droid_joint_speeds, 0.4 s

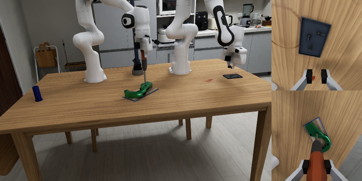R joints 43 -2 5 134 0 48 -57, 392 15 250, 0 1 -100, 97 26 0, 30. L joints -3 8 -44 157 27 22 30, 300 656 87, 3 -8 -100, 97 23 1, 18. Camera 1608 -130 519, -92 6 -38, 9 99 -7

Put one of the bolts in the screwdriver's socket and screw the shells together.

[0.00, 0.00, 0.00, 0.00, 0.00, 0.00, 0.00, 1.00, -0.32, 0.27, 0.34, -0.04, 0.49, -0.25, -0.39, 0.78]
